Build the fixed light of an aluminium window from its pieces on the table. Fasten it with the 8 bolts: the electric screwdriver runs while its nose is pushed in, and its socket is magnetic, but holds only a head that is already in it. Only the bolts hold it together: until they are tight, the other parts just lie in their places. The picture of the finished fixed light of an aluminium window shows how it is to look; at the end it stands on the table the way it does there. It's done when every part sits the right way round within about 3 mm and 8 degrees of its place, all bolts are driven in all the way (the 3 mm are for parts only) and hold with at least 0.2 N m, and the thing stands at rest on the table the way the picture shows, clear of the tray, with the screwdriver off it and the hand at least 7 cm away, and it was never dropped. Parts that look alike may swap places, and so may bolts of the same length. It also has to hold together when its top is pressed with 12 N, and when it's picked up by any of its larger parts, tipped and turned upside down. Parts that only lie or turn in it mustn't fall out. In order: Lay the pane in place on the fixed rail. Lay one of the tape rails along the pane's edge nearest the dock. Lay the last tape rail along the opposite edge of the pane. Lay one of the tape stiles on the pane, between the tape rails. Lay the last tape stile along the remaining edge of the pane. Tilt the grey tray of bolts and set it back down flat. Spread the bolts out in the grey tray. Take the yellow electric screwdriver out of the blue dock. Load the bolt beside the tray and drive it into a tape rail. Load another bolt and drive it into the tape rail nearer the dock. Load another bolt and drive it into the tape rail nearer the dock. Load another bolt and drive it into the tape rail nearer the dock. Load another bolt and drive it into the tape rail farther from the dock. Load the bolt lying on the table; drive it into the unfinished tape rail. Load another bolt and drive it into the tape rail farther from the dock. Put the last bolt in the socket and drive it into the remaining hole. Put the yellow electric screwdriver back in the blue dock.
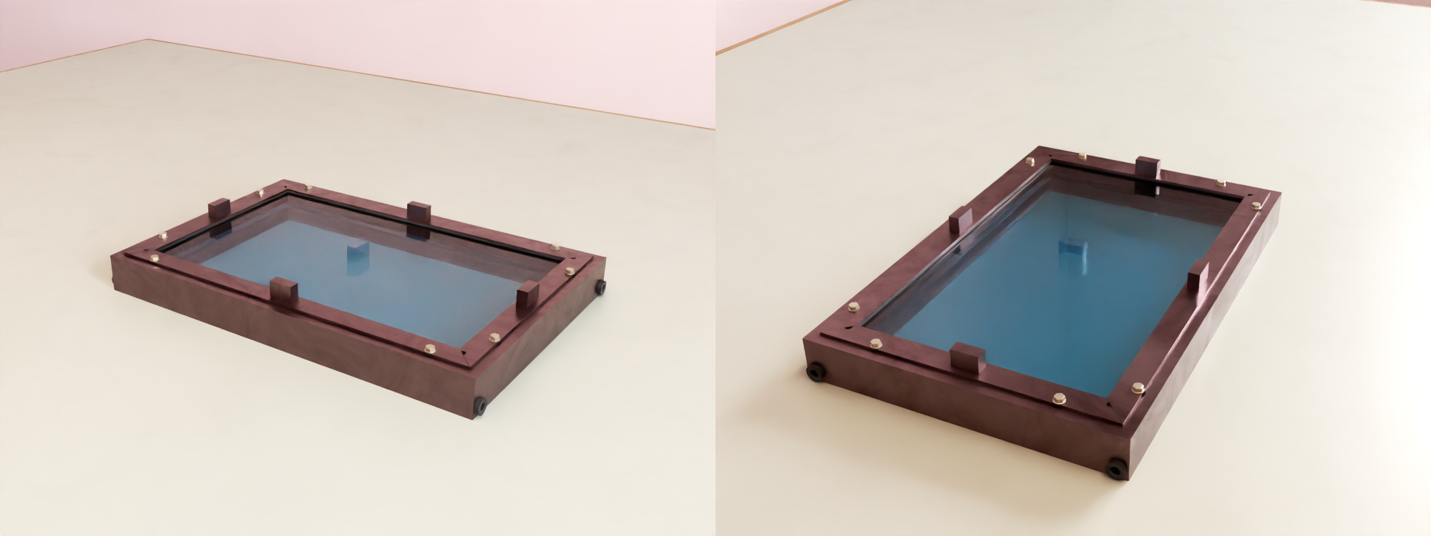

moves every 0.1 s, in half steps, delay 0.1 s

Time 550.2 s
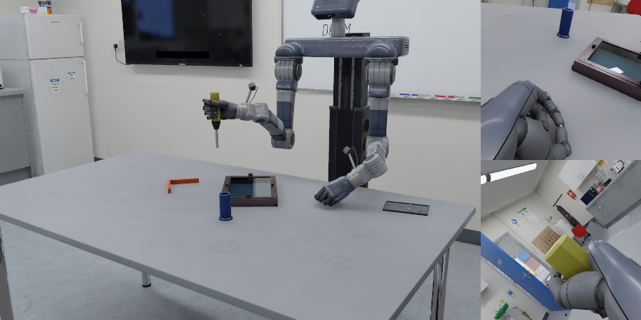C514 R468561707442496419420485558000t536563603i520535571m505534571r491529568l479528567e548610792 L572645684451569553573499568000t517463606i519447607m507456566r490458559l479460553e640611747

Lt500503500i500497500
Lt500504500i499496500
Rm501510484 Lt500505500i499495500
Lt500502500
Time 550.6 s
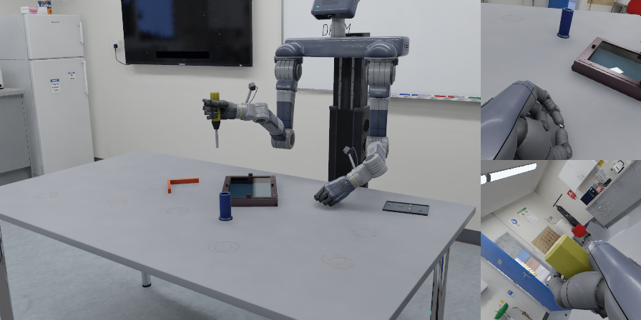C514 R468561707442496419420485558000t536563603i520535571m505534571r491529568l479528567e548610792 L572645684451569553573499568000t517466606i519444607m506456566r490458559l479460553e640611747

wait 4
Rm500510484
hold
hold
hold
L501496504499500498500t500499500i500501500m500500508r500501507l500501506
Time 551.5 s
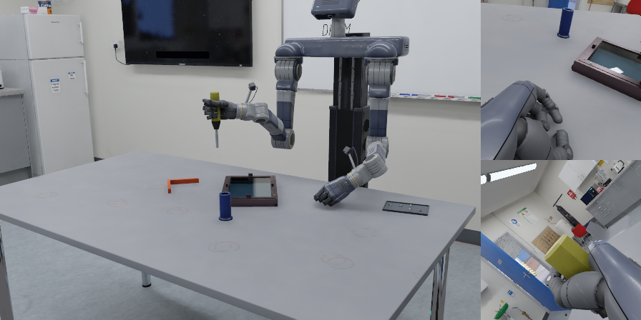C514 R468561707442496419420485558000t536563603i520535571m506534571r491529568l479528567e548610792 L572645684451569553573499568003t517467606i518441607m506456566r490458559l479460553e640611747

L503484503497500497500t501497499i501502499m500500505r500501504l500501504
L507480496489500491500m500500502r500500501l500500501
Rm499510484 L514486488478500480500t500499501i499499501m500500502r500500502l500500502
L517492483470500470500i499498501m500500503l500500502
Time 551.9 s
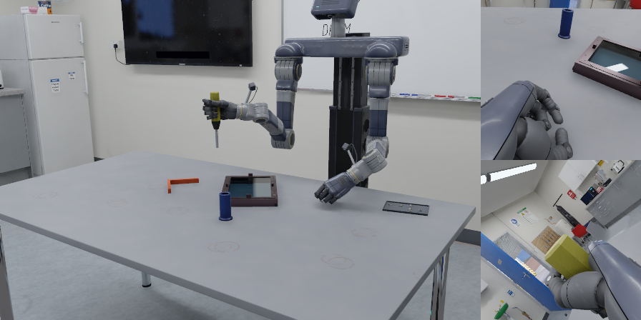C514 R468561707442496419420485558000t536563603i520535571m506534571r491529568l479528567e548610792 L573643683457578546573499568000t518464605i519443607m507457571r490459563l479460557e641611748

Rr499513483 L520494483467500467500m500500502r500500502l500501503
L518494485470500470500m500500502r500500501
L514494488478502480500
L509494492487502488500
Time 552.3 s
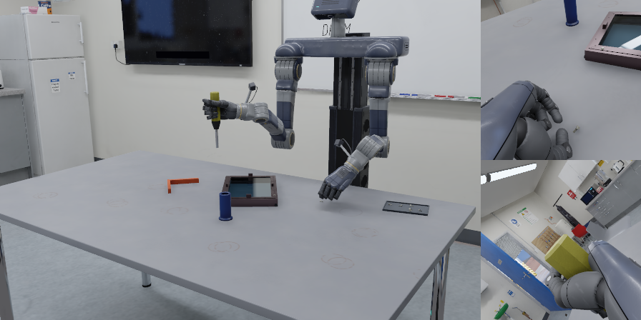C514 R468561708442496419420485558000t536563603i520535571m505534571r491529568l479528567e548610792 L577642679474592530573499569001t517465607i518441608m507457574r490459565l479461560e642611749

L503498497493500495500
hold
Rm500510484l498512478
L501498502
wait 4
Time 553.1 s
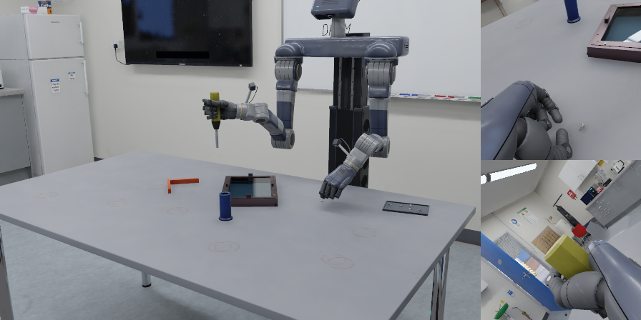C514 R468561707442496419420485558000t536563603i520535571m505534571r491529568l479528567e548610792 L578642678477594526573499568001t517465607i518441608m507457574r490460566l479461560e642611749

hold
hold
hold
Rl499512477
hold
Rm501510484
hold
hold
hold
hold
hold
Rm500510484
hold
hold
hold
hold
hold
Rm499510484
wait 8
Rm500510484 L501498502
L501486502
L500472503500498500500
L501472507500482500500
L503482516502464499500
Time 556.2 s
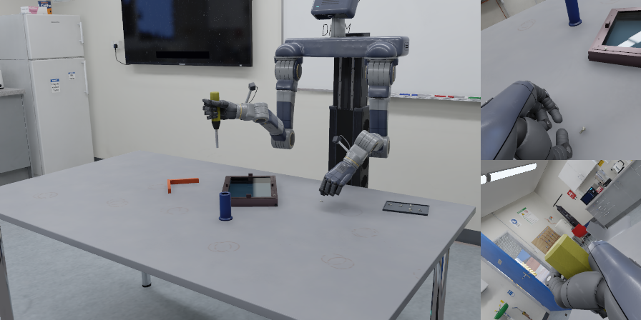C514 R468561707442496419420485558000t536563603i520535571m505534571r491529568l479528567e548610792 L578638678477594525571499570001t517465607i518441608m507457574r490460566l479461560e642611749

R503498503 L504500517500458500500
L502516514498460501500
Rr498513482 L501526510500474500500
L501530504
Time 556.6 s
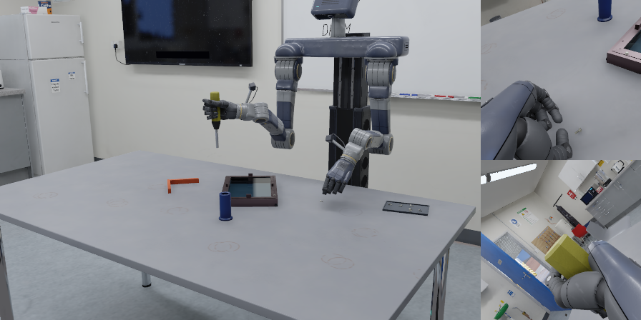C514 R468561708442496419420485558000t536563603i520535571m505534571r491529568l479528567e548610792 L578640681470594517547499588001t517465607i518441608m507457574r490460566l479461560e648609758

L501522502500498500500
hold
hold
hold
Rm501510484
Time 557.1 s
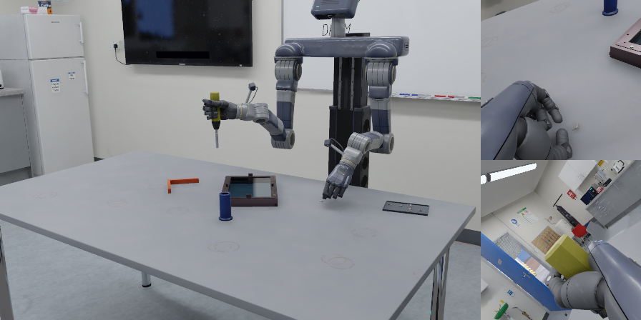C514 R468561708442496419420485558000t536563603i520535571m505534571r491529568l479528567e548610792 L578643681470594517546499589001t517465607i518441608m507457574r490460566l479461560e648609759

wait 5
Rm500510484
L494506505500502500500
L482516510500506500500
L482522510500506500500
L491520508500504500500
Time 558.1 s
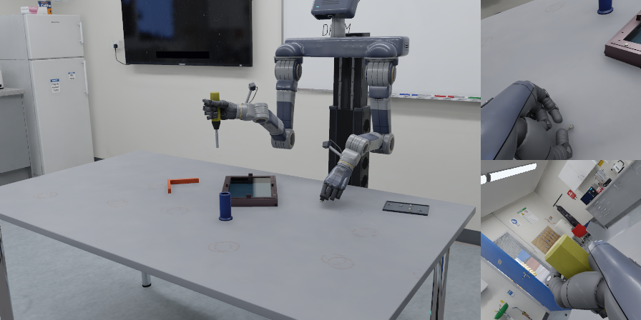C514 R468561708442496419420485558000t536563603i520535571m506534571r491529568l479528567e548610792 L575646682471594518549498587001t517465607i518441608m507457574r490460566l479461560e648609758

L497514505
hold
Rm499510484
hold
Rr499513483 L503500500
hold
Rt499511493
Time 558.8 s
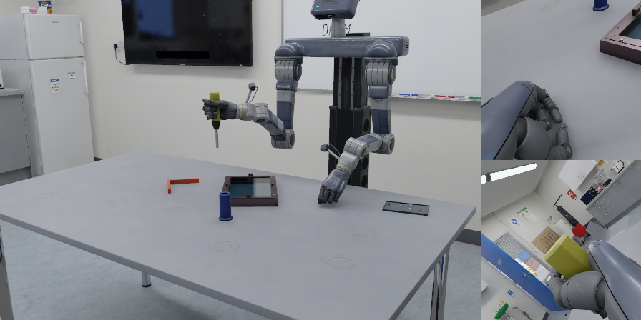C514 R468561708442496419420485558000t536563603i520535571m505534571r491529568l479528567e548610792 L574648682471594518550498587001t517465607i518441608m507457574r490460566l479461560e648609758

L501502502
L501506502
Rt498511493 L501506502
Rm500510484
L503506503500500500500
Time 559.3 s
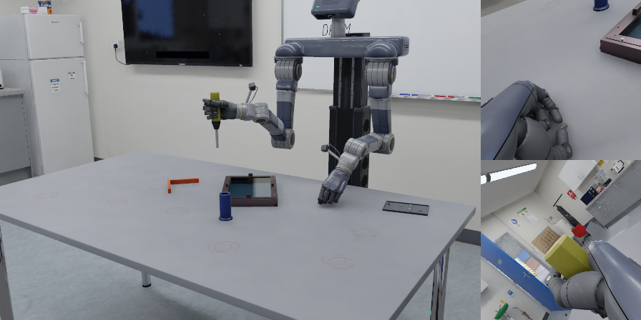C514 R468561708442496419420485558000t536563603i520535571m505534571r491529568l479528567e548610792 L574649682471594518550499587001t517465606i518441607m507457574r490460566l479461560e648609758

Li500500501
Lt500501501
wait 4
Lt500500501i500501501
L501504504t500496501i500504501
Rt497511493 Lt500496500i500505500
L503504503i501505500
